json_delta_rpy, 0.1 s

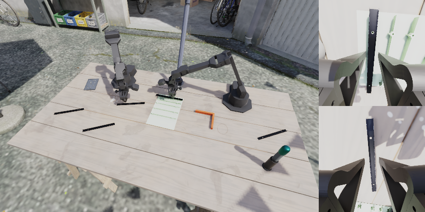R 303 -328 808, -1 0 -100, -94 -34 1, 27. L 160 0 798, -1 0 -100, 100 0 -1, 24. Camera 1066 196 1683, -64 -22 -73, -29 96 -3

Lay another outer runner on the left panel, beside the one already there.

{"left": {"position": {"x": 8.7, "y": 4.1, "z": 6.2}, "rotation": {"roll": 0.0, "pitch": 0.1, "yaw": 0.3}, "grip": 0.40}}
